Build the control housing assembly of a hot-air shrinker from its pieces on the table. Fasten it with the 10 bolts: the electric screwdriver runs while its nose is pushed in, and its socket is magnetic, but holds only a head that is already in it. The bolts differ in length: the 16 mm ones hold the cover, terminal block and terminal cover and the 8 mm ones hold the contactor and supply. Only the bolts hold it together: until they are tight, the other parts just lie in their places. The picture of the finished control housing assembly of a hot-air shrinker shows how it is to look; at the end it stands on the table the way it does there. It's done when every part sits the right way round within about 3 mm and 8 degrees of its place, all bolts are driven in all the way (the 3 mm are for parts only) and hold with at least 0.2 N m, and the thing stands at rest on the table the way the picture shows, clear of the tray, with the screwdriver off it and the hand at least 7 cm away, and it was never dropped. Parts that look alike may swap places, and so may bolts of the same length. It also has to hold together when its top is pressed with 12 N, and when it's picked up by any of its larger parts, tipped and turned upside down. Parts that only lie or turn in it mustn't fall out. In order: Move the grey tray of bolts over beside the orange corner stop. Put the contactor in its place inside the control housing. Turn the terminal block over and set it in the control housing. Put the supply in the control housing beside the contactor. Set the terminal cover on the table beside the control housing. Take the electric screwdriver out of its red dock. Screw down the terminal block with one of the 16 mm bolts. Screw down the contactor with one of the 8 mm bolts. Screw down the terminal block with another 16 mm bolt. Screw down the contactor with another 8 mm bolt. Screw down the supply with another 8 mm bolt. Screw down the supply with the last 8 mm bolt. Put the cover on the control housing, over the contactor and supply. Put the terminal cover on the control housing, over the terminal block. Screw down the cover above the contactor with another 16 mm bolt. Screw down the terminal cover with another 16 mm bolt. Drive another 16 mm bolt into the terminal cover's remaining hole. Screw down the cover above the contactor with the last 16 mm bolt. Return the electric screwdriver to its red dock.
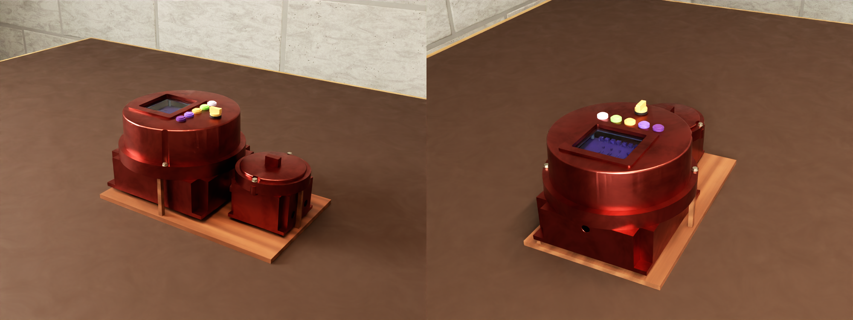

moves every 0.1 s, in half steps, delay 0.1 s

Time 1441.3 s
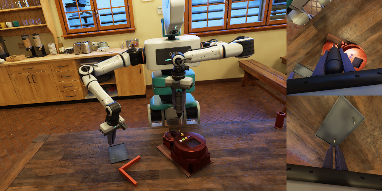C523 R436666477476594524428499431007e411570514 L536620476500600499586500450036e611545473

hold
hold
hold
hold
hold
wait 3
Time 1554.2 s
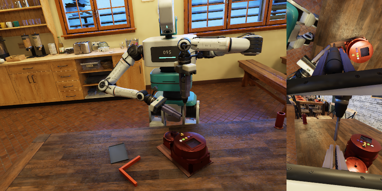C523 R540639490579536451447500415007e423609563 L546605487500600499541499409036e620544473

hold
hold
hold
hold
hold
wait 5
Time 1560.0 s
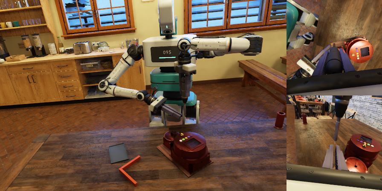C523 R540639490579536451447500415007e423609563 L546605487500600499541499409036e620544473

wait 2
R498500500
R488500500503500504500 L506496499500498500500
R472500501506500511500 L513496496500496500500
R448500503512500520500 L521494492500492500500
R425502503517500527500 L531494490500488500500
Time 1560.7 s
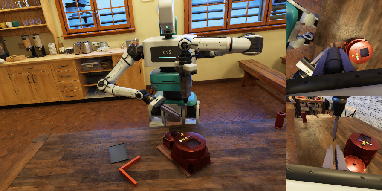C523 R534639491576545452447500415007e419604562 L549604486500600499544500410036e623544474

R411502504520500533500 L536492487500486500500
R405502505522500535500e460414483 L540492487500486500500
R401500505525500536500 L542490486500486500500
R397500506525498538500 L540490487500486498500
R394500507525498538500 L538492485500486498500
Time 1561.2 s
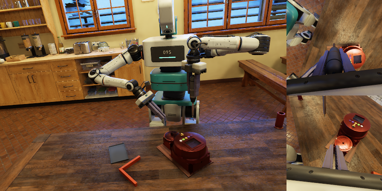C523 R510640492558572463446500416007e409583559 L559603483500600499555500416036e634545480

R392496507525500538500 L535494480500488500500
R392494507523500539500 L519496468500494500500
R391494505523500539500 L498496456500502498500
R393494505525500538500 L473500438502514498500
R397494506525500536500e504468475 L456502424502522500500e450498472
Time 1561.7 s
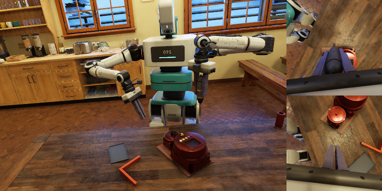C523 R481638494528594482446500416007e407572556 L563602474501600500558500419036e635547480

R404494507522500535500 L449502420500524500500
R412494507520500533500 L445500418498524500500
R434496506514500524500 L443502417500524500500
R458498501509500515500 L442502415500526500500
R480500502 L445502416500526500500e425496479
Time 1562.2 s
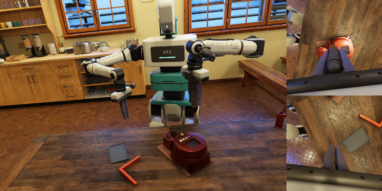C523 R459637495503600499446500416007e407568552 L549603451502600503539502408036e616547471

R496500501501500504500 L447502416498526500500
R500500500500500502500 L447502416498526500500
L447504416500524500500
L451510427500522500500
L459522440498518500500
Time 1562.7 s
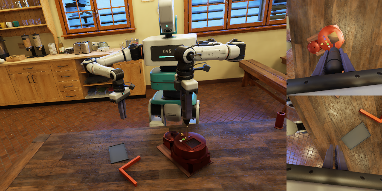C523 R457637495500600500446500416007e408567552 L534605428503600505516504401036e591548468

L473538462496512501500
L486548480496506501500
L494546491
L497534496
L498518500
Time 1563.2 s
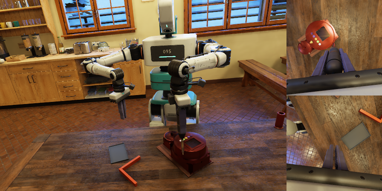C523 R457637495500600500446500416007e408567552 L529616421503600503508503400036e583554469

L498506502
hold
hold
hold
hold
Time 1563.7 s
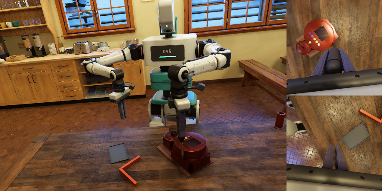C523 R457637495500600500446500416007e408567552 L529618421503600503508503400036e584554469

hold
hold
hold
hold
hold
hold
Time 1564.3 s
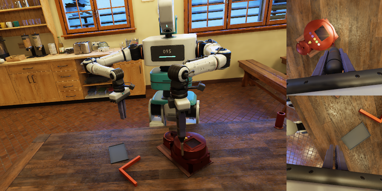C523 R457637495500600500446500416007e408567552 L529618421503600503508503400036e584554469

hold
hold
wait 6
R500496500 L500492500
hold
hold
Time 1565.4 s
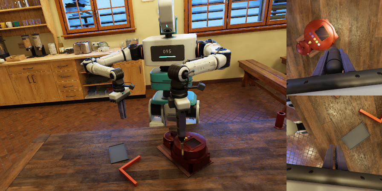C523 R457636495500600500446500416007e408567552 L529618421503600503508503400036e584554469

R500500502
hold
hold
hold
hold
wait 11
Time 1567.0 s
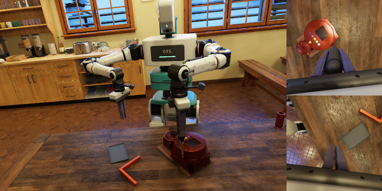C523 R457636495500600500446500416007e408567552 L529618421503600503508503400036e584554469

hold
hold
hold
hold
hold
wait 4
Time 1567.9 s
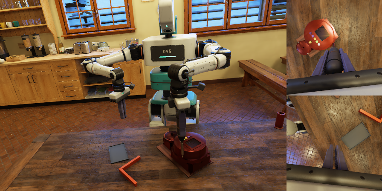C523 R457636495500600500446500416007e408567552 L529618421503600503508503400036e584554469

hold
hold
hold
hold
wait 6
L499498504
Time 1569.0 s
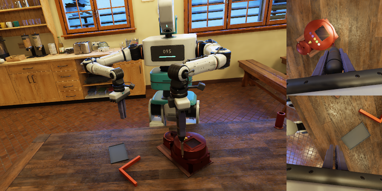C523 R457636495500600500446500416007e408567552 L529618421503600503508503400036e584554469

L499500508
L500504510
L498506511
L499504506
L501502504
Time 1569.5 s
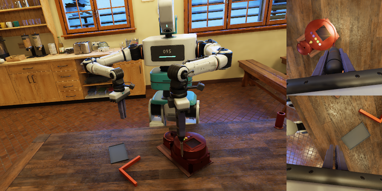C523 R457636495500600500446500416007e408567552 L529619423503600503508502400036e585555468

L500502502
L500502500
L500504500
L500504500
L500504500
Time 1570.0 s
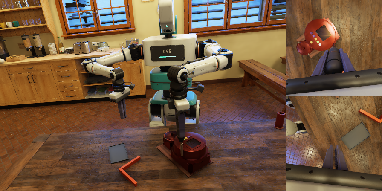C523 R457636495500600500446500416007e408567552 L529621423503600503508503400036e586556468

L500504500
L500506502
L500504502
hold
hold
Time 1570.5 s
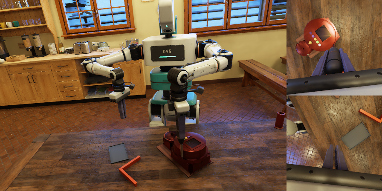C523 R457636495500600500446500416007e408567552 L529623423503600503508503400036e586557468

hold
hold
L500498500
hold
hold
L498498500
hold
hold
L500498500
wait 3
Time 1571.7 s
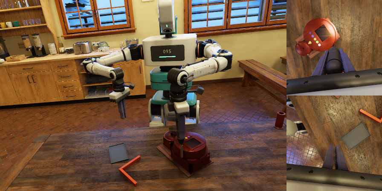C523 R457636495500600500446500416007e408567552 L529623423503600503508503400036e585557468

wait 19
L500500502
L503506504498500502500
L503508504
L502504502498500502500
hold
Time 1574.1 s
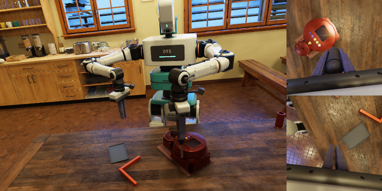C523 R457636495500600500446500416007e408567552 L529624424502600501508501400036e588558468

hold
L500504500
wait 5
L500506500
hold
hold
hold
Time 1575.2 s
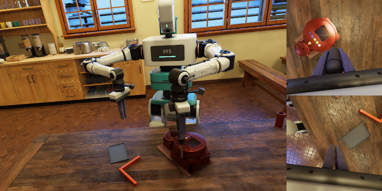C523 R457636495500600500446500416007e408567552 L529624424502600501508501400036e588558468

hold
hold
hold
L500506500
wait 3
L500506500
hold
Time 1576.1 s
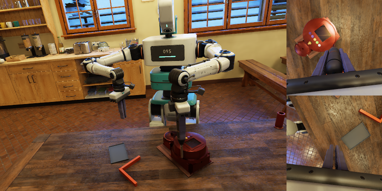C523 R457636495500600500446500416007e408567552 L529624424502600501508501400036e588558468

hold
hold
L500506500
hold
hold
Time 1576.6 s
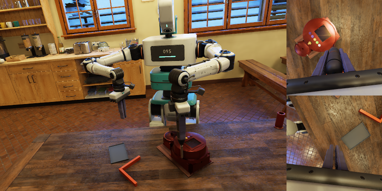C523 R457636496500600500446500416007e408567552 L529624424502600501508501400036e588558468

hold
L500506500
hold
hold
L500508500
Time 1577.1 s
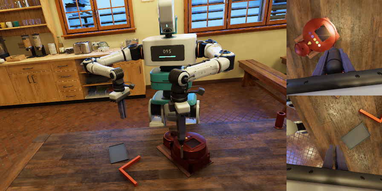C523 R457636496500600500446500416007e408567552 L529624424502600501508501400036e588558468

hold
hold
hold
hold
hold
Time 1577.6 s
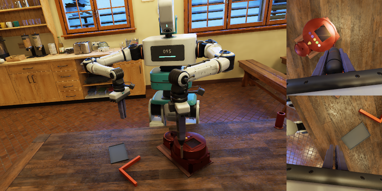C523 R457636496500600500446500416007e408567552 L529624424502600501508501400036e588558468

hold
hold
L500508500
hold
hold
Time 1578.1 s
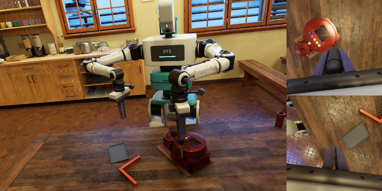C523 R457636496500600500446500416007e408567552 L529625424502600501508501400036e588558468

hold
hold
hold
hold
hold
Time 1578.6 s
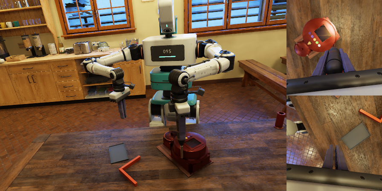C523 R457636496500600500446500416007e408567552 L529625424502600501508501400036e588558468

hold
hold
L500508500
hold
hold
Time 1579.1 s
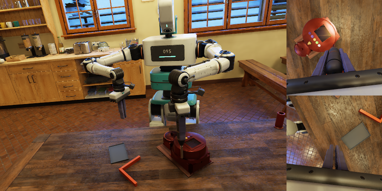C523 R457636496500600500446500416007e408567552 L529625424502600501508501400036e588558468

hold
hold
hold
hold
hold
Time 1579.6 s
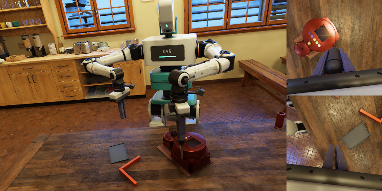C523 R457636496500600500446500416007e408567552 L529625424502600501508501400036e588558468

L500508500
hold
hold
hold
hold
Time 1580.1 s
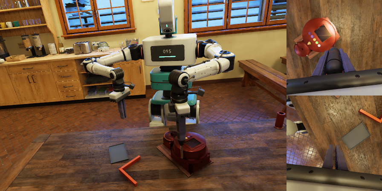C523 R457636496500600500446500416007e408567552 L529625424502600501508501400036e588558468

hold
hold
hold
hold
L500508500
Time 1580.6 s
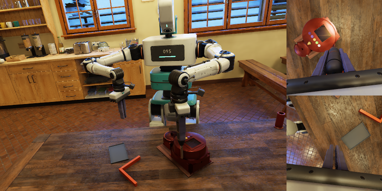C523 R457636496500600500446500416007e408567552 L529625424502600501508501400036e588558468

hold
hold
hold
hold
hold
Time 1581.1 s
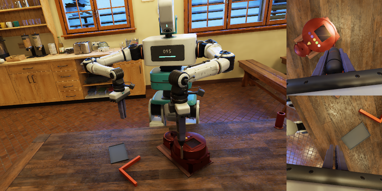C523 R457636496500600500446500416007e408567552 L529625424502600501508501400036e588559468

hold
hold
hold
hold
hold
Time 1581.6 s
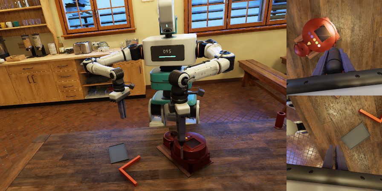C523 R457636496500600500446500416007e408567552 L529625424502600501509501400036e588559468

hold
hold
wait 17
L500502500
L500498498
L500496498
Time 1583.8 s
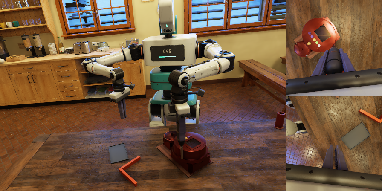C523 R457636495500600500446500416007e408567552 L529625424502600501508501400036e588558468

L500496500
hold
hold
L500498500
L500502500
L500504500
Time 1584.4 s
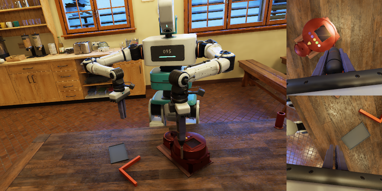C523 R457636495500600500446500416007e408567552 L529625424502600502508501400036e588558468

L500508500
hold
hold
L500506500
hold
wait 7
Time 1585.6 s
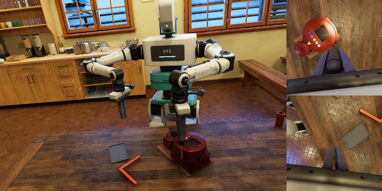C523 R457636496500600500446500416007e408567552 L529625424502600502508501400036e588559468

hold
hold
hold
hold
hold
